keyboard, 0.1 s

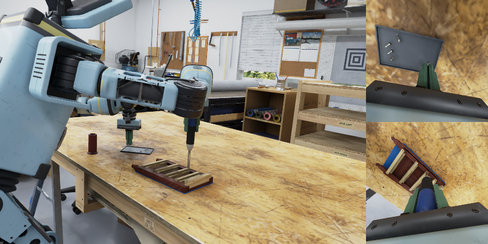R 49 253 1182, 0 100 0, 98 0 22, 32. L -245 414 1505, 3 100 2, -99 2 15, 2. Base. Camera 447, 1 19 98, 100 -6 0

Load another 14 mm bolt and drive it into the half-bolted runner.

R> r3 x32 L> d4 r4 s5 i1 e8 l3
